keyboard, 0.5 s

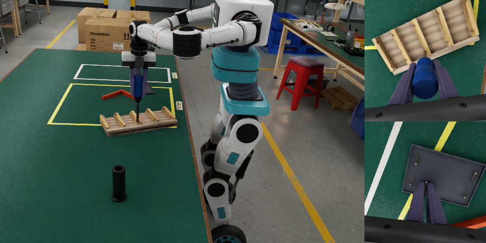R -195 709 1769, -1 100 0, 40 0 -92, 6. L -140 558 1310, 0 100 0, 98 0 17, 35. Base. Camera 724, 3 46 89, 100 -7 0

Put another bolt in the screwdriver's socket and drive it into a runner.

R> x6 L> x35
